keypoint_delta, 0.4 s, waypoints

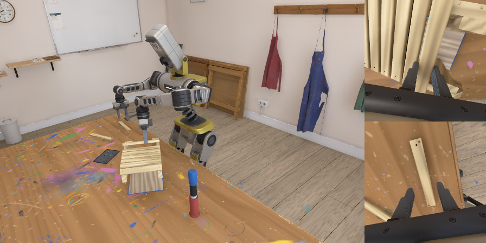R -498 780 1833, 0 100 0, 84 0 54, 46. L -235 674 1237, 3 95 -30, -12 31 94, 27. Base. Camera 868, -3 42 91, 100 6 0

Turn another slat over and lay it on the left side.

R500500500 L499512499506492473498508523 B500500500
